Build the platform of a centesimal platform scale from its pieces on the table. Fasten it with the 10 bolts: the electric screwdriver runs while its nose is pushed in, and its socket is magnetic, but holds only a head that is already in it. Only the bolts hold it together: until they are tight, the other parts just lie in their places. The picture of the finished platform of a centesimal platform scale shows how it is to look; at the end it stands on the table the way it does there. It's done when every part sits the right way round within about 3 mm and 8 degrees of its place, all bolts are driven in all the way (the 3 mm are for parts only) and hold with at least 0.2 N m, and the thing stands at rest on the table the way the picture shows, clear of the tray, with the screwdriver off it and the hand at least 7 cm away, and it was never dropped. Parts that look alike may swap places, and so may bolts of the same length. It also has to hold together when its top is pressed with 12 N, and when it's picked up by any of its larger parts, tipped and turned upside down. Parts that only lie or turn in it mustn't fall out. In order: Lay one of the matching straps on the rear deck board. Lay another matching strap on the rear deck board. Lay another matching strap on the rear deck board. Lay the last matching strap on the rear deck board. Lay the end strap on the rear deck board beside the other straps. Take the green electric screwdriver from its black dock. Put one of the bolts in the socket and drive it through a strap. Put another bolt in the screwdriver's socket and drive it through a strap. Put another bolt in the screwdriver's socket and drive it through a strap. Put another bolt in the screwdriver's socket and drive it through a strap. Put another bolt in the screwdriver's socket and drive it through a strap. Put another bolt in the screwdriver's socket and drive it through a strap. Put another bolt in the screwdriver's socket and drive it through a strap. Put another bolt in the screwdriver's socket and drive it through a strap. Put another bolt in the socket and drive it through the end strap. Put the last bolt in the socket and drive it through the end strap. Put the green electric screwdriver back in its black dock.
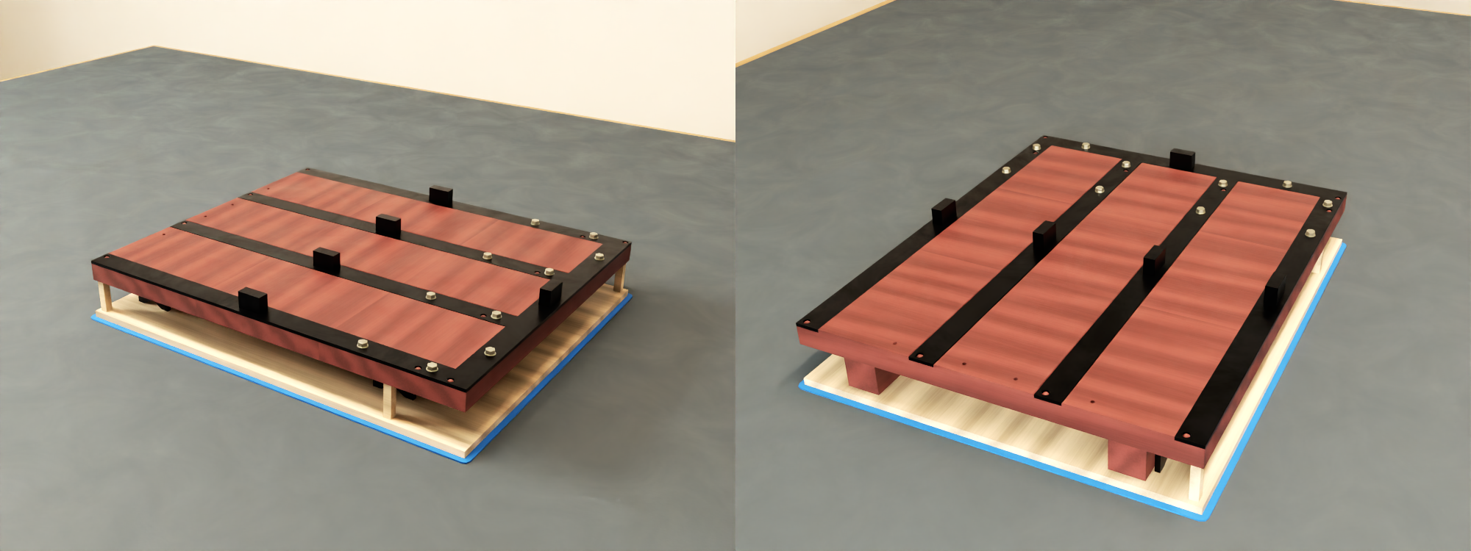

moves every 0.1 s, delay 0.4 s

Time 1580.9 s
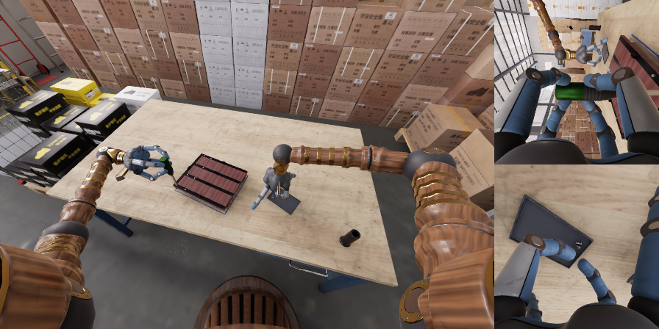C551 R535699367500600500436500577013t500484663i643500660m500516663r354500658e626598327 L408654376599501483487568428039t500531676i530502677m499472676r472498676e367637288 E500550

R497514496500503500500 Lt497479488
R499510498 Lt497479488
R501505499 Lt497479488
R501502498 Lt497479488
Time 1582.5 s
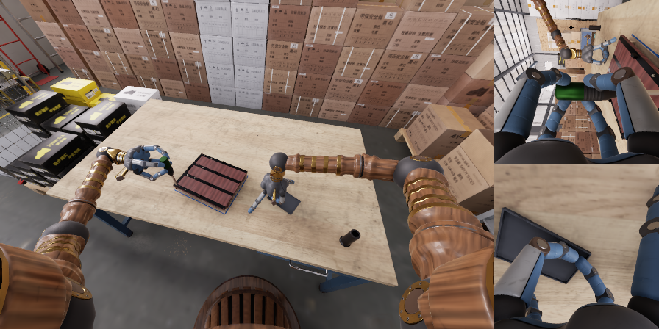C551 R532708365500600500441500581000t500491664i642500661m500510664r354500658e623605326 L408654376599501483487568428039t500531676i530502677m499472676r472498676e367637288 E500550

Ri501500499 Lt497479488
Rr502500502 L501498498t497479488
R501498499 Lt497479488
R501496499i498500501 Lt497479488
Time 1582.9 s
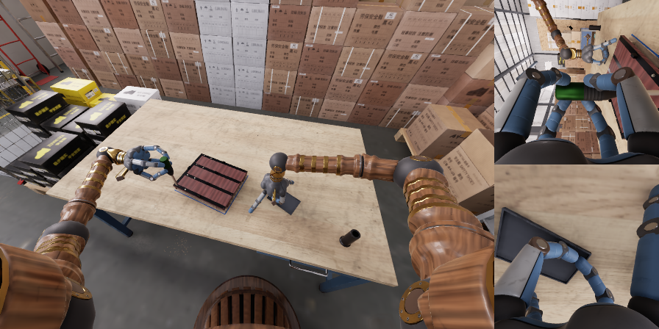C551 R532708365500600500441500581000t500490663i639500663m500510663r358500661e623605326 L408654376599501483487568428039t500531676i530502677m499472676r472498676e367637288 E500550

R501494499i497500502 Lt497479488
R501493499i496500503 Lt497479488
R501492499i497500502 Lt497479488
R501491499 Lt497479488
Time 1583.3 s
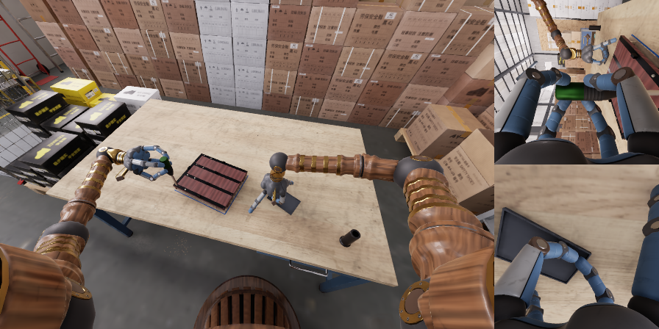C551 R532708365500600500441500581000t500490663i639500663m500510663r361500664e624605326 L408654376599501483487568428039t500531676i530502677m499472676r472498676e367637288 E500550

R501491499 Lt497479488
Lt497479488
Lt497479488
Lt497479488
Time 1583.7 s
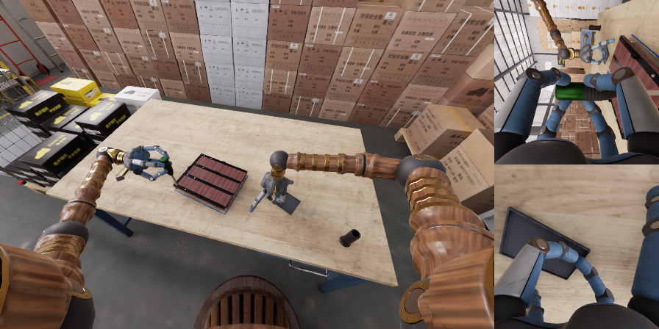C551 R532705365500600500441500581000t500490663i635500666m500510663r362500664e624603326 L408654376599501483487568428039t500531676i530502677m499472676r472498676e367637288 E500550

Lt497479488
Lt497479489
R501499499 Lt497479489
Lt497479488
Lt497479488
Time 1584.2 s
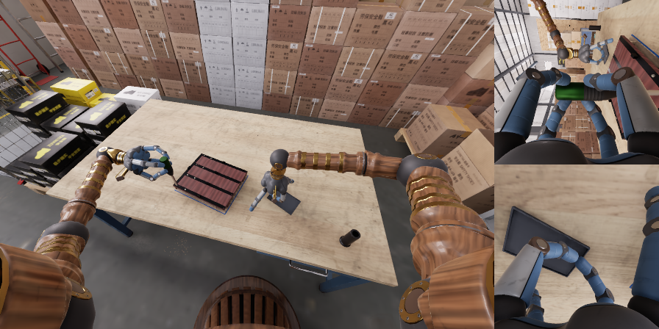C551 R532703365500600500441500581000t500490663i634500666m500510663r362500664e624603326 L408654376599501483487568428039t500531676i530502677m499472676r472498676e367637288 E500550

Lt497479488
Lt497479488
Lt497479488
Lt497479488
Lt497479488
Lt497479488
Lt497479488
Lt497479488
Lt497479488
Lt497479488
Lt497479488
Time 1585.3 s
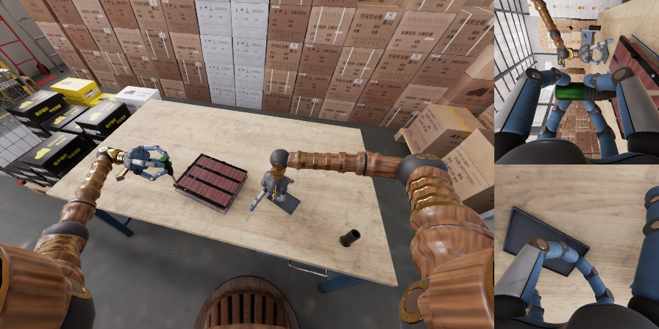C551 R532703365500600500441500581000t500490663i634500666m500510663r362500664e624603326 L408654376599501483487568428039t500531676i530502677m499472676r472498676e367637288 E500550

Lt497479488
Lt497479489
Lt497479489
Lt497479488
Lt497479488
Lt497479488
Lt497479488
Lt497479488
Lt497479488
Lt497479488
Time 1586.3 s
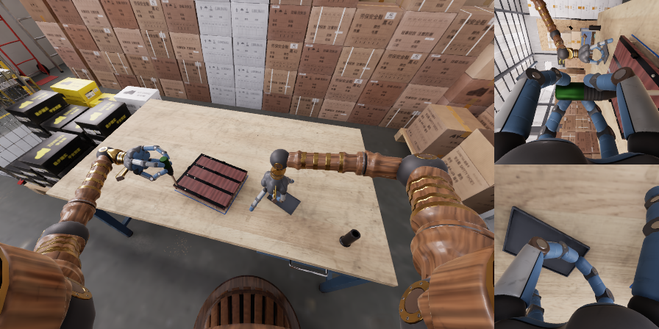C551 R532703365500600500441500581000t500490663i634500666m500510663r362500664e624603326 L408654376599501483487568428039t500531676i530502677m499472676r472498676e367637288 E500550

Lt497479488
R507501498 Lt497479488
R515504496 Lt497479488
R519506495 Lt497479488
R519507495e510499492 Lt497479488
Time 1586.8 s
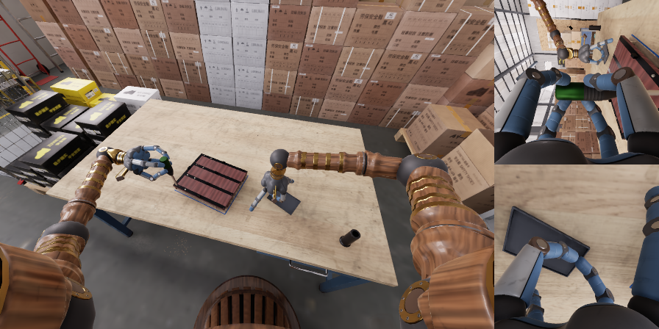C551 R532703365500600500441500581000t500490663i634500666m500510663r362500664e624603326 L408654376599501483487568428039t500531676i530502677m499472676r472498676e367637288 E500550

R514508497 Lt497479488
R506508498 Lt497479489
R501505499t500501499 Lt497479489
Rr499500499 Lt497479488
